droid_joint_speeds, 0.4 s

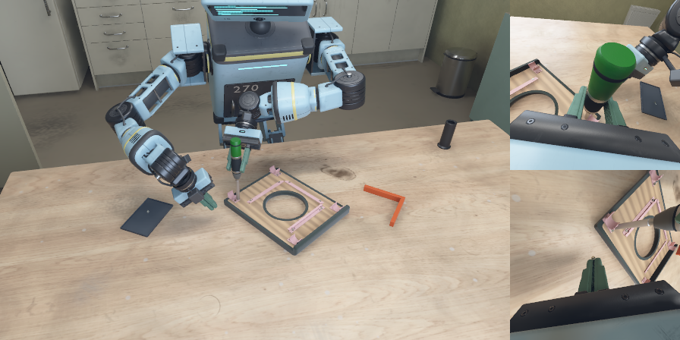R joints 96 45 -65 79 101 -85 23, 567 -234 66, -12 50 -86, -9 86 51, 2. L joints 119 0 -99 105 -151 77 -89, 515 -151 155, 76 -36 -55, -43 -90 0, 31. Torso joints 355. Base. Camera 1480 -264 876, -79 14 -60, 18 98 -1

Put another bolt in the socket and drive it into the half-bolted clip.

[0.05, -0.29, -0.04, -0.35, 0.21, 0.09, 1.29, 1.00, 0.00, -0.01, 0.00, 0.01, 0.00, 0.01, 0.01, 1.00, -0.001, 0.000, 0.000, 0.000]
